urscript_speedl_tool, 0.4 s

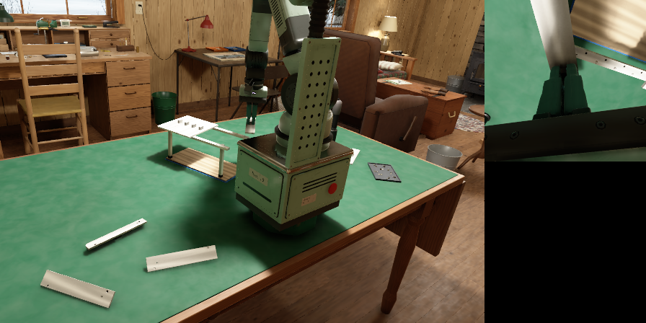R 66 441 1294, 1 100 0, -100 0 5, 7. Camera 1392, 3 42 90, 100 -8 0

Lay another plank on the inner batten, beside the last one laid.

speedl(in_tool([0.028, 0.234, 0.004, 0.01, 0.00, 0.99]), a=5)
rq_move(255)
